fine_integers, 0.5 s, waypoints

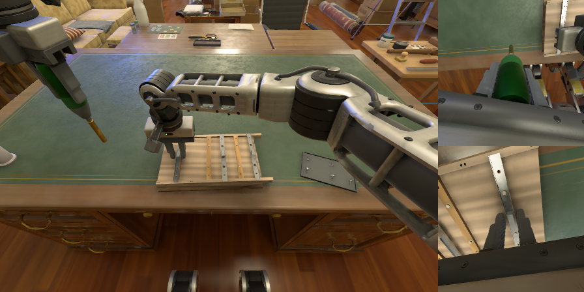R 435 117 50, 0 0 -100, -4 100 0, 20. L 417 286 262, 0 0 -100, -31 -95 0, 38. Base. Head 0 50. Camera 117 0 463, 64 0 -77, 0 -100 0
43510,11683,5033,-576,31377,46,1959,41735,28614,26244,31001,-4957,81,3750,0,0,0,-16,8723

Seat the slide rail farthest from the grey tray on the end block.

43387,11712,10114,-564,31358,49,3559,41716,28599,26367,31002,-4956,87,0,1,0,0,-6,8723
